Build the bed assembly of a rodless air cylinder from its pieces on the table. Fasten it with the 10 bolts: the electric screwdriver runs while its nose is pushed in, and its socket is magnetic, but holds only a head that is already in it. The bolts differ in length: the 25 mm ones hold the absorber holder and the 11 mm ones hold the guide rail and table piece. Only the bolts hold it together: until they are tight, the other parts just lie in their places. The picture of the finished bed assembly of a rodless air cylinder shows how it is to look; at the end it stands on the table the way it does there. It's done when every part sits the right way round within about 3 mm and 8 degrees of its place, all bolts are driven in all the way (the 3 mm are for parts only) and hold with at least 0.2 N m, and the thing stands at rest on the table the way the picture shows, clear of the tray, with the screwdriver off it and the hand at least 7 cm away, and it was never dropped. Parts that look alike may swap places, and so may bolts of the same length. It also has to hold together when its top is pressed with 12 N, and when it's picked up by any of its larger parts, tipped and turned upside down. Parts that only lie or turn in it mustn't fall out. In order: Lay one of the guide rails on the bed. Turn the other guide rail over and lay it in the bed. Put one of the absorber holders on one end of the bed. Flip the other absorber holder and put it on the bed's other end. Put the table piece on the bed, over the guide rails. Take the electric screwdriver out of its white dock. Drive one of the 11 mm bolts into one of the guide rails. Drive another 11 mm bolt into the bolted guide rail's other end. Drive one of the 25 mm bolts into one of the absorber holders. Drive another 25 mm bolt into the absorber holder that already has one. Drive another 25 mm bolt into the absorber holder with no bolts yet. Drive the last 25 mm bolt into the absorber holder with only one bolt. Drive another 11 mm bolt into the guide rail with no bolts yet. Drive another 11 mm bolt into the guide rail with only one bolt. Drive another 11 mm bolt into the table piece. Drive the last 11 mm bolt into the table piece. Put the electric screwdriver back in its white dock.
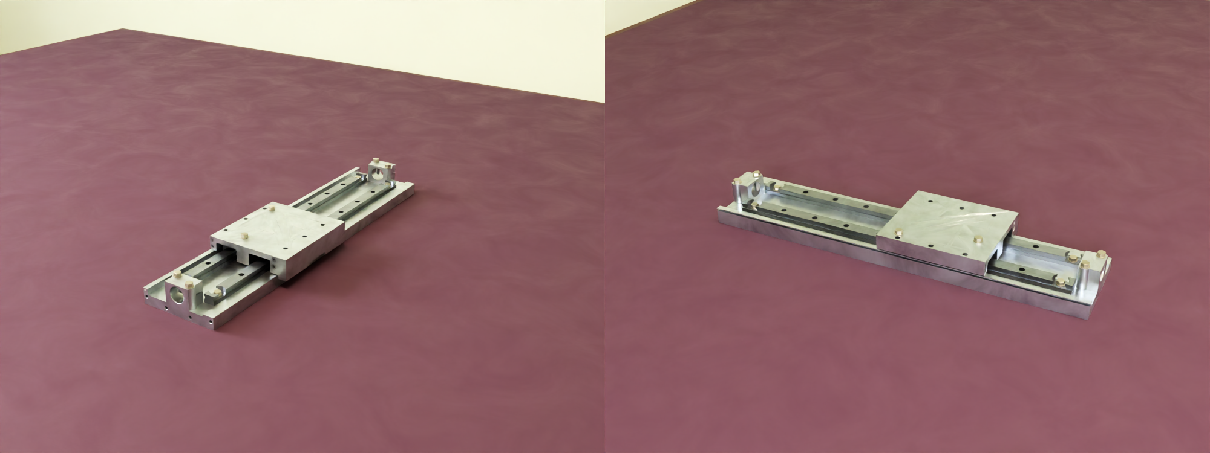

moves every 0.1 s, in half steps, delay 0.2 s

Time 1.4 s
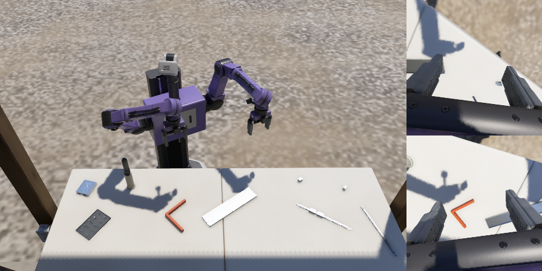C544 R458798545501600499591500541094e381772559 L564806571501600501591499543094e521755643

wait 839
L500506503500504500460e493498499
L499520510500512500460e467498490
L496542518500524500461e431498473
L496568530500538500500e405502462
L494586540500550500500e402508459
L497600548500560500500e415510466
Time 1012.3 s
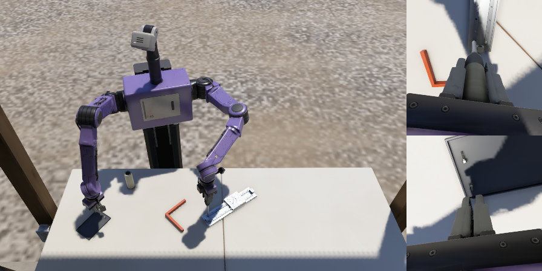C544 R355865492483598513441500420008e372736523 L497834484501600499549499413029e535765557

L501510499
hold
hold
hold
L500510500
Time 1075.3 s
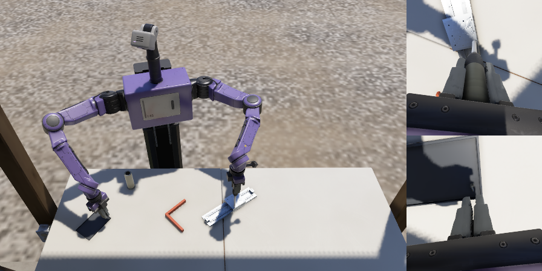C544 R369865482519598489550500586008e317764543 L531830495500600499521499402029e554767575

hold
hold
L500510500
hold
hold
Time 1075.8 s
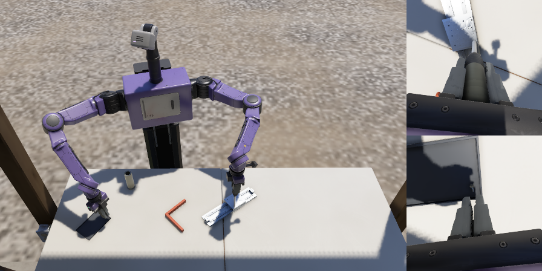C544 R369865482519598489550500586008e317764543 L531831495501600499521499402029e554767575

hold
hold
hold
L500510500
hold
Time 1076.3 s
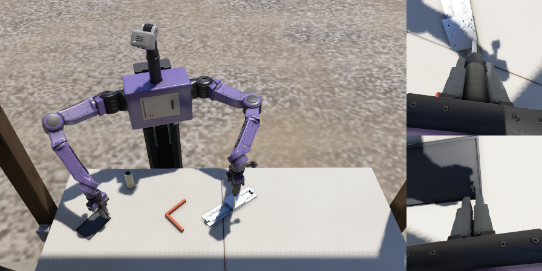C544 R369865482519598489550500586008e317764543 L531831495501600499521499402029e554767575

hold
hold
hold
L501510501
hold
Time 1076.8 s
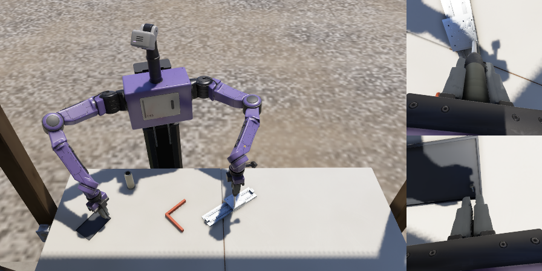C544 R369865482519598489550500586008e317764543 L530831495501600499521499402029e554767575

hold
hold
hold
hold
hold
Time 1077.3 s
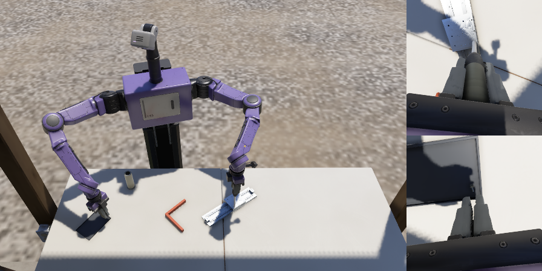C544 R369865482519598489550500586008e317764543 L531831495501600499521499402029e554767575

L500510500
hold
hold
hold
hold
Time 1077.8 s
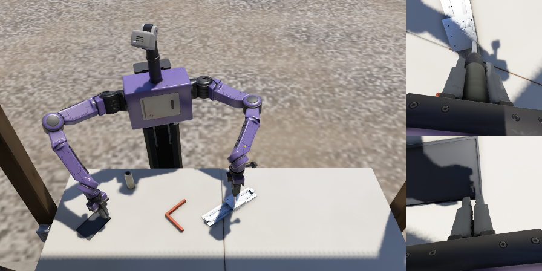C544 R369865482519598489550500586008e317764543 L531832495501600499521499402029e554767575

hold
hold
hold
L500510500
hold
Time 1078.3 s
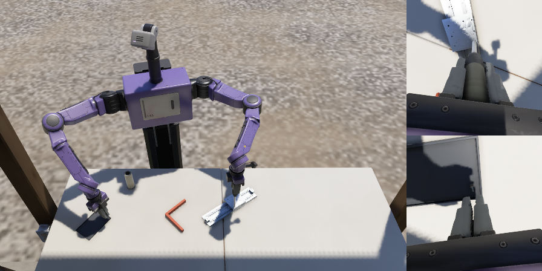C544 R369865482519598489550500586008e317764543 L531832495501600499521499402029e554767575

hold
hold
hold
hold
L501510501
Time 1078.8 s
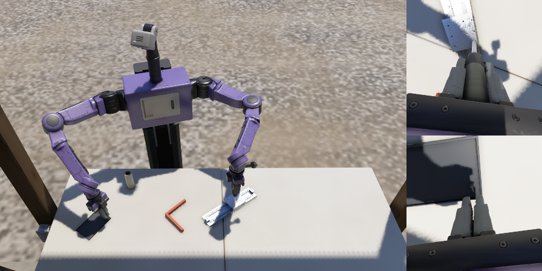C544 R369865482519598489550500586008e317764543 L531832495501600499521499402029e554767575

hold
hold
L501510499
hold
hold
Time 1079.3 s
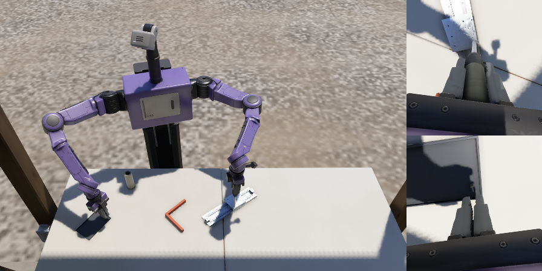C544 R369865482519598489550500586008e317764543 L531832495501600499521499402029e554767575

hold
hold
hold
hold
hold
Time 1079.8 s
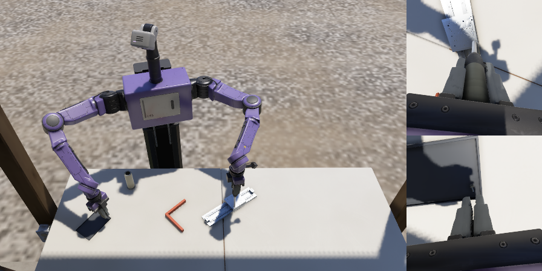C544 R369865482519598489550500586008e317764543 L531832495501600499522499403029e553767575

hold
hold
hold
hold
hold
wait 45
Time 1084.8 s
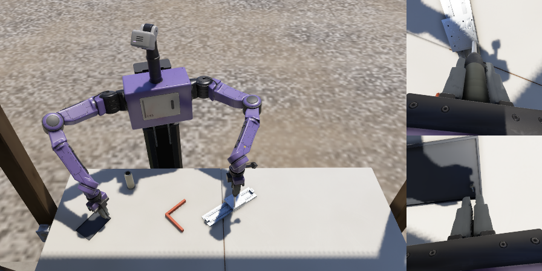C544 R369865482519598489550500586008e317764543 L531832495501600499521499402029e554767575

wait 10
R501500499500500500505
R500504500506500503500 L500502500
R497510503513498507500 L500494500
R493520504524498516497 L501478501
R489528506534498523500 L501464501
R492528506531498523500 L500448500
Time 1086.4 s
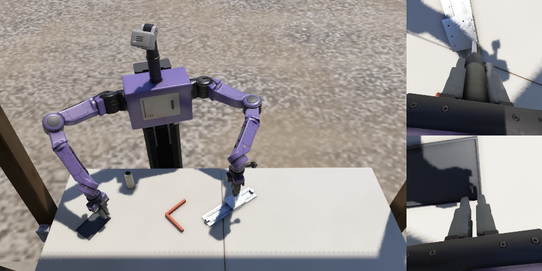C544 R369866482516599494550497587009e320764540 L531831495501600499521499402029e554767575

R494522506 L499440501
R499516504 L499454501
R499512501 Le500496500
R500508500 L499488501
R500506500
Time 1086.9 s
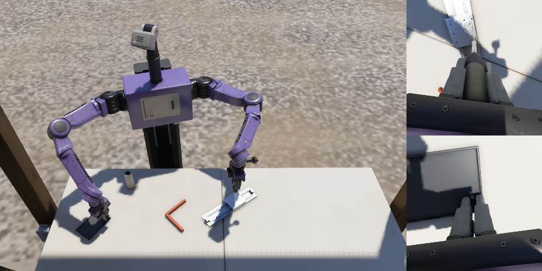C544 R368871483506599508550490586009e328764532 L531822495500600499521499402029e554763576

R500504500500500500500
hold
L500498500
R500502500
hold
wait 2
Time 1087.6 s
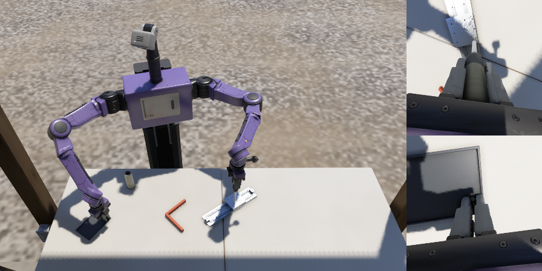C544 R368871483506599508550490586009e328764532 L531822495500600499521499402029e554763576

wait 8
R500502500500500500503
R500502500500500500503
R501502501500500500496
hold
hold
hold
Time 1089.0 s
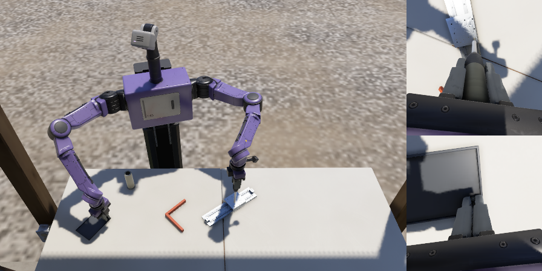C544 R368871483506599508550490586006e328764531 L531822495500600499521499402029e554763576

R499500499
R499498499
R496494499
R492496497
R486496497
R483498497
R483500497
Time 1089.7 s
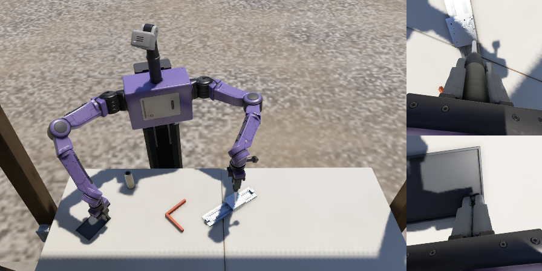C544 R367871483506599508550490586006e328763532 L531822495500600499521499402029e554763576

R490504499
R496506499500500500504
hold
R500500500
R499492501
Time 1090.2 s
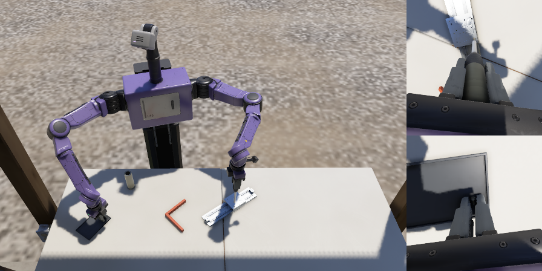C544 R365871482506599508550490586010e327764532 L531822495500600499521499402029e554763576

R500488500493500499500
R506484497480502497500e470496527
R511486494472502494503
R510490496
R506494497486500497496
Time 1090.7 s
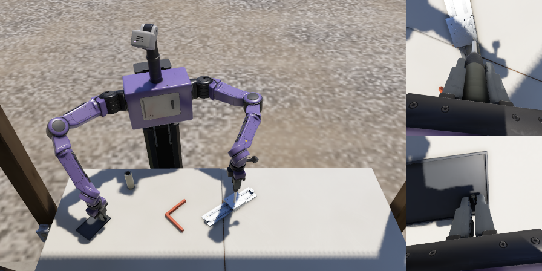C544 R366869482507600501550496586013e324763535 L531822495500600499521499402029e554763576

hold
hold
R500500500500500500500
hold
hold
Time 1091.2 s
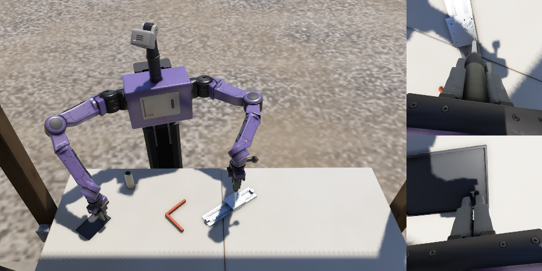C544 R366869481508600495550501586008e322763537 L531822495500600499521499402029e554763576

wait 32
R500502500500504500500
R500506500500512500500
R500510500500514500500
R499514501
R499514501
R499512501500502500500
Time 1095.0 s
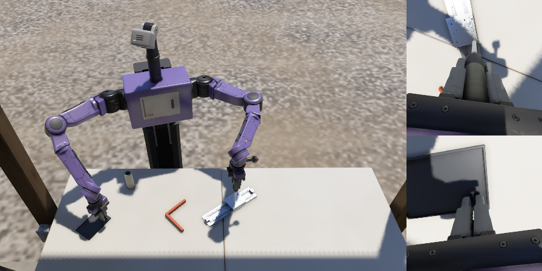C544 R367870481508600494555500584008e323763536 L531822495500600499521499402029e554763576

R500508500
R500506500
hold
hold
hold
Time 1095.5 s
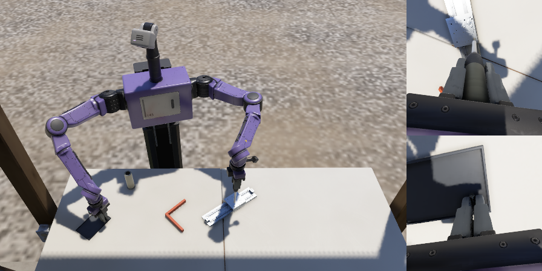C544 R366872481508600494556500583008e323764536 L531822495500600499521499402029e554763576

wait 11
R500502500500500500492
hold
hold
hold
hold
